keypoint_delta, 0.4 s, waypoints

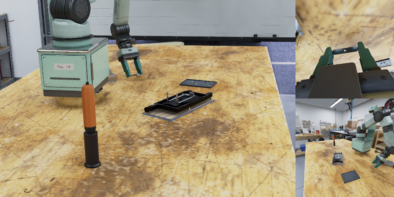R -76 539 2127, 29 88 -38, 78 2 63, 59. Camera 570, -1 30 95, 100 2 0

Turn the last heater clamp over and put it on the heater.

R499507501505498500498498495
